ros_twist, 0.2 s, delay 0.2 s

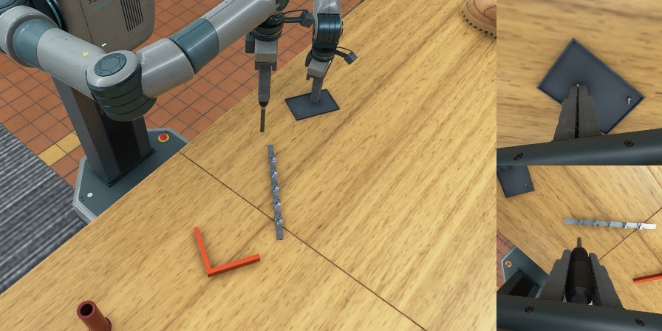R 566 73 267, 0 -1 -100, 62 -78 0, 28. L 545 371 17, -1 0 -100, 29 -96 0, 2. Base. Camera 1058 -568 1020, -39 47 -79, 76 65 0

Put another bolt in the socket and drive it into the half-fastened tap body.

right_twist: {linear: {x: -0.002, y: 0.000, z: -0.003}, angular: {x: 0.00, y: 0.00, z: 0.00}}
right_gripper: {position: 0.019}
left_twist: {linear: {x: 0.007, y: -0.067, z: 0.064}, angular: {x: -0.35, y: 0.05, z: -0.49}}
left_gripper: {position: 0.000}
cmd_vel: {linear: {x: 0.000, y: 0.000}, angular: {z: 0.00}}
